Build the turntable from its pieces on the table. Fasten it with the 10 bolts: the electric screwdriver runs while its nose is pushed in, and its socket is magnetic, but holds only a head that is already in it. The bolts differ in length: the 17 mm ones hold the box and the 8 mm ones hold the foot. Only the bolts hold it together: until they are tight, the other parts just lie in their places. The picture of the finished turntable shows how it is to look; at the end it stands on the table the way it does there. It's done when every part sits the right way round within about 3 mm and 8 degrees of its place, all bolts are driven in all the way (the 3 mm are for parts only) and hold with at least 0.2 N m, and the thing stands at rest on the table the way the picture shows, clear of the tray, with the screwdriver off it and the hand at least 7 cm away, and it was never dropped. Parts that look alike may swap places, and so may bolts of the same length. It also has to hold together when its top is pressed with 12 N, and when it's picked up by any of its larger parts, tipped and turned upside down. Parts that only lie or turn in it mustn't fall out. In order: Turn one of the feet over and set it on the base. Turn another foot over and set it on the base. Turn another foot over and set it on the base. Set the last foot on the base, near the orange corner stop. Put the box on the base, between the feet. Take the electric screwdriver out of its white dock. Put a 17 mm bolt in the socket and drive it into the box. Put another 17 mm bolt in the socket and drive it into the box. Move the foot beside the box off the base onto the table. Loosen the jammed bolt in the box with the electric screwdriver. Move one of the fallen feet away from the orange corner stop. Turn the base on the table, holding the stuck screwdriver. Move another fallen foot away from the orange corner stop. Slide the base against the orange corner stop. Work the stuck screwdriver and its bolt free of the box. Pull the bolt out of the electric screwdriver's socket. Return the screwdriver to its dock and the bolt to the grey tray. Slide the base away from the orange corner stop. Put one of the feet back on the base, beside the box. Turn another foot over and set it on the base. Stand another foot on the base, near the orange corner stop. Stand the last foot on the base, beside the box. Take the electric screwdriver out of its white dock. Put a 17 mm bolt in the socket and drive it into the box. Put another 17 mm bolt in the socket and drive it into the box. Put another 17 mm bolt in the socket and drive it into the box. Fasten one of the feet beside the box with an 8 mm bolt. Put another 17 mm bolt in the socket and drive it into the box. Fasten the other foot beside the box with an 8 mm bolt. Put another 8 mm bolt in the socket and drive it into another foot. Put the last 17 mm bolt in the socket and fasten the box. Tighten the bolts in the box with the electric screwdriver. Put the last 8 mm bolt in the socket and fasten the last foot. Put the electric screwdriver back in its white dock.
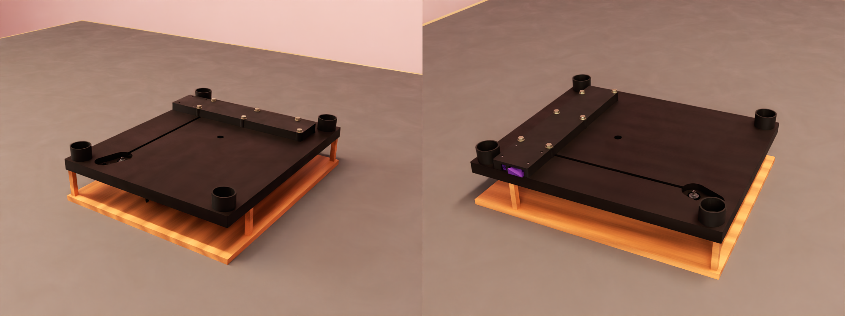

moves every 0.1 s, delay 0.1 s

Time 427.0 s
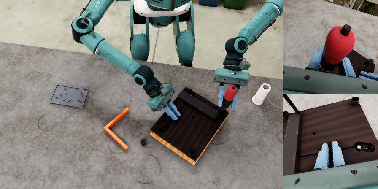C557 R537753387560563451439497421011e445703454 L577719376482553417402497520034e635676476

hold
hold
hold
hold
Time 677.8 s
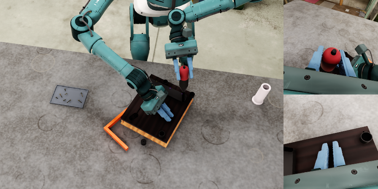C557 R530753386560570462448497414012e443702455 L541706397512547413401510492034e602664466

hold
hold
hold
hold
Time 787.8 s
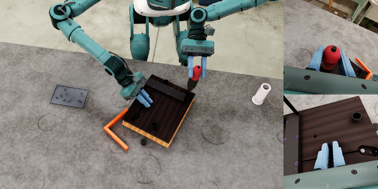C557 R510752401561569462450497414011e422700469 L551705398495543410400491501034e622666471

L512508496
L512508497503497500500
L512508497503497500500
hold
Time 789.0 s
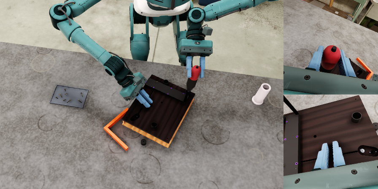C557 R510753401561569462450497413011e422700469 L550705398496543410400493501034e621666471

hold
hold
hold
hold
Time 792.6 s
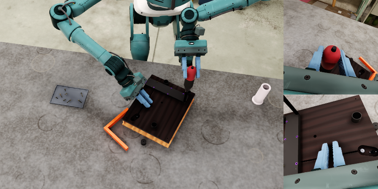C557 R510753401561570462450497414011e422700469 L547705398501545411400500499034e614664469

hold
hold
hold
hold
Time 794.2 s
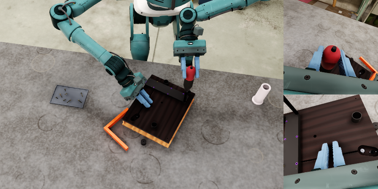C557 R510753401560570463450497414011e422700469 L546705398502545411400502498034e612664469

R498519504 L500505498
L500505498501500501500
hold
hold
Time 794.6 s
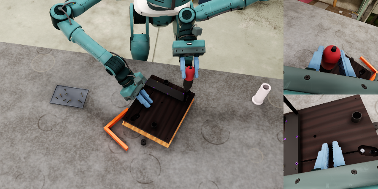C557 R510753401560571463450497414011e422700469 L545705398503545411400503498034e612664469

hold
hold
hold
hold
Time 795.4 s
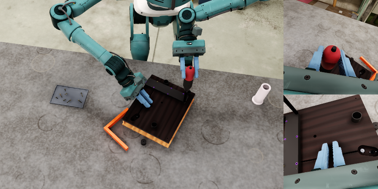C557 R510753401560571463450497414011e422700469 L545705398503545411400503499034e612663469

L501505499
hold
hold
L500505500
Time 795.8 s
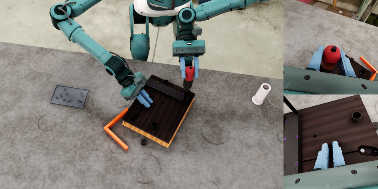C557 R510753401560571463450497414011e422700469 L545705398503545411400503498034e612663469

L499505500501499501500
hold
L499505499501500501500
hold
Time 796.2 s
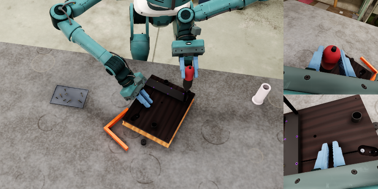C557 R510753401560571463450497414011e422700469 L545705398504545411400504498034e611663469

hold
hold
hold
hold
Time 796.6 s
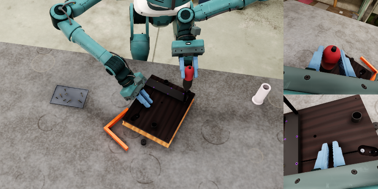C557 R510753401560571463450497414011e422700469 L545705398504545411400504498034e611663468

hold
hold
hold
hold
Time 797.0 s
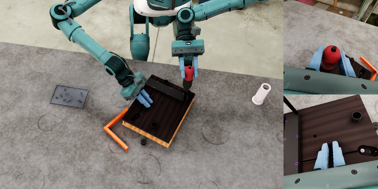C557 R510753401560571463450497414011e422700469 L545705398504544410400504498034e611663468

hold
hold
hold
hold
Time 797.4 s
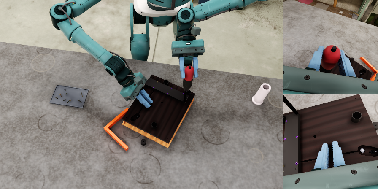C557 R510753401560571463450497414011e422700469 L545705398504544410400504498034e611663468

L500504499
L500504499501500501500
hold
L499504499
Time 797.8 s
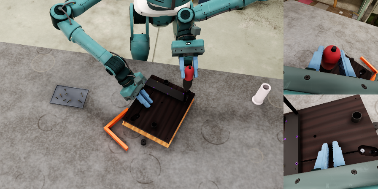C557 R510753401560571463450497414011e422700469 L545705398504544410400504498034e611663468

L499503499501500500500
hold
hold
hold
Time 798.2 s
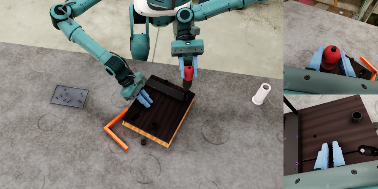C557 R510753401560571463450497414011e422700469 L544705398504544410400505498034e610663468

hold
L500503499
hold
hold
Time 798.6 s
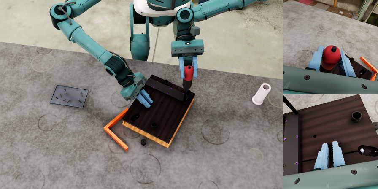C557 R510753401560571463450497414011e422700469 L544705398504544410400505498034e610663468

hold
hold
hold
hold
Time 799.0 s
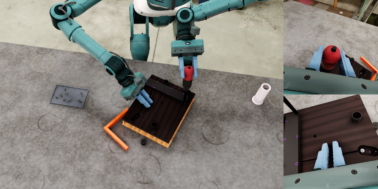C557 R510753401560571463450497414011e422700469 L544705398504544410400505498034e610663468

L500503499
hold
hold
hold
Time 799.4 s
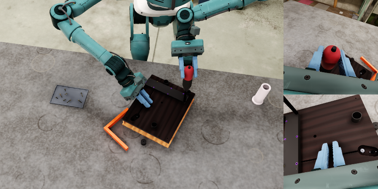C557 R510753401560571463450497414011e422700469 L544705398504544410400505498034e610663468

L499503499
hold
L499502499
hold
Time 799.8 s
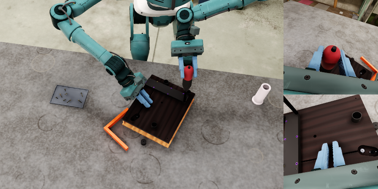C557 R510753401560571463450497414011e422700469 L544705398504544410400505498034e610663468

L499502498501500500500
L498502498
hold
hold
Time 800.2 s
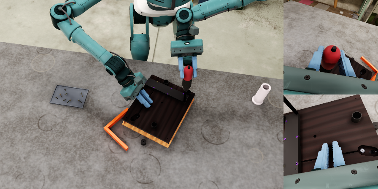C557 R510753401560571463450497414011e422700469 L544705398505544410400506498034e609663468

L499501499
hold
hold
hold
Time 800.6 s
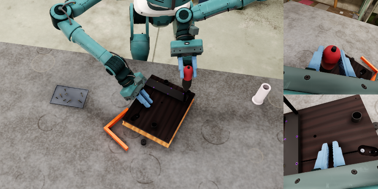C557 R510753401560571463450497414011e422700469 L544705398505544410400506498034e609663468

hold
hold
hold
hold
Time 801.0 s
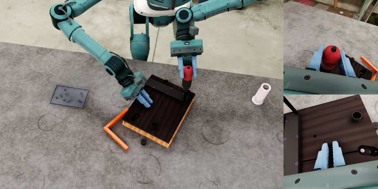C557 R510753401560571463450497414011e422700469 L544705398505544410400506498034e609663468

hold
hold
hold
hold
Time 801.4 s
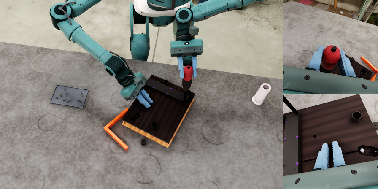C557 R510753401560571463450497414011e422700469 L544705398505544410400506498034e609663468

hold
hold
hold
hold
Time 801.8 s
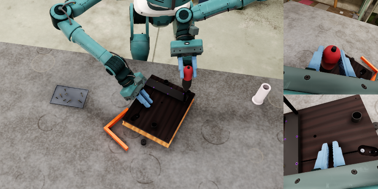C557 R510753401560571463450497414011e422700469 L544705398505544410400506498034e609663468

hold
hold
hold
hold
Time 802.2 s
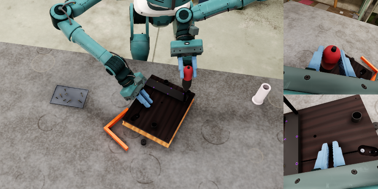C557 R510753401560571463450497414011e422700469 L544705398505544410400506498034e609663468

hold
hold
hold
hold
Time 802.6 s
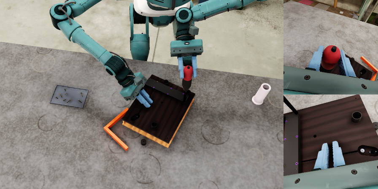C557 R510753401560571463450497414011e422700469 L544705398505544410400506498034e609663468

hold
hold
hold
hold
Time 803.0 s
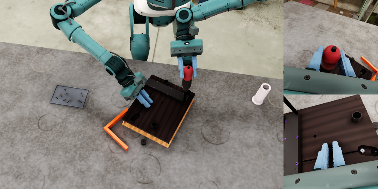C557 R510753401560571463450497414011e422700469 L544705398505544410400506498034e609663468

hold
hold
hold
hold
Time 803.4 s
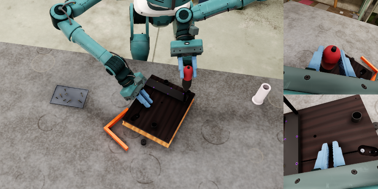C557 R510753401560571463450497414011e422700469 L544705398505544410400506498034e609663468

hold
hold
hold
hold
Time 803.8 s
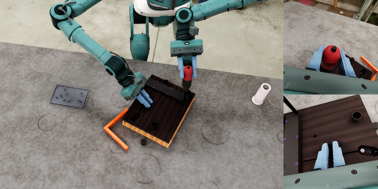C557 R510753401560571463450497414011e422700469 L544705398505544410400506498034e609663468

hold
hold
hold
hold
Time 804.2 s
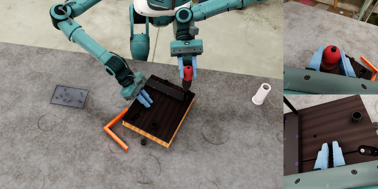C557 R510753401560571463450497414011e422700469 L544705398505544410400506498034e609663468

hold
hold
hold
hold
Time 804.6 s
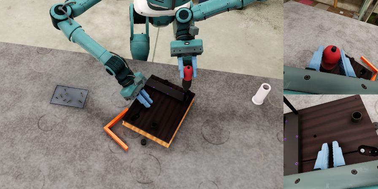C557 R510753401560571463450497414011e422700469 L544705398505544410400506498034e609663468

hold
hold
hold
hold
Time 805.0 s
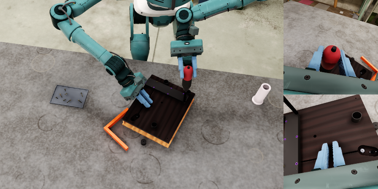C557 R510753401560571463450497414011e422700469 L544705398505544410400506498034e609663468

hold
hold
hold
hold
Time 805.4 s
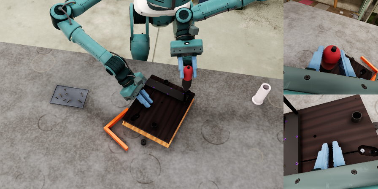C557 R510753401560571463450497414011e422700469 L544705398505544410400506498034e609663468

hold
hold
hold
hold
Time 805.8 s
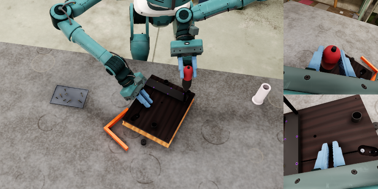C557 R510753401560571463450497414011e422700469 L544705398505544410400506498034e609663468

hold
hold
hold
L497502499500500500500
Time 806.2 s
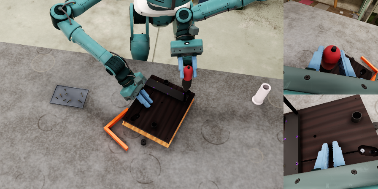C557 R510753401560571463450497414011e422700469 L544705398505544410400506498034e609663468

L496502499500500499500
L497502499500500499500
L498502499500500499500e496497501
hold
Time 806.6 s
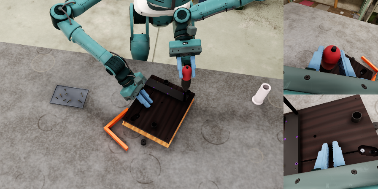C557 R510753401560571463450497414011e422700469 L543705398506544410400509498034e607662468

hold
hold
hold
hold
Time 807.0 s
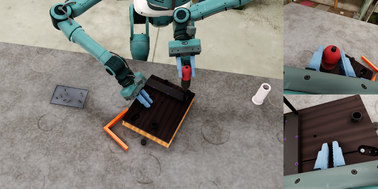C557 R510753401560571463450497414011e422700469 L543705398506544410400509498034e607662468

hold
hold
hold
hold
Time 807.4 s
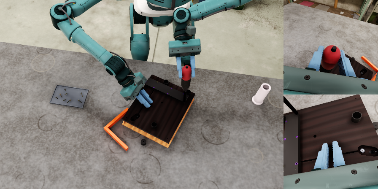C557 R510753401560571463450497414011e422700469 L543705398506544410400509498034e607662468

hold
hold
hold
hold
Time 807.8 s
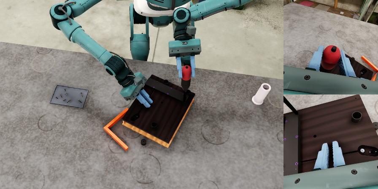C557 R510753401560571463450497414011e422700469 L543705398506544410400509498034e607662468

hold
hold
hold
L500503498
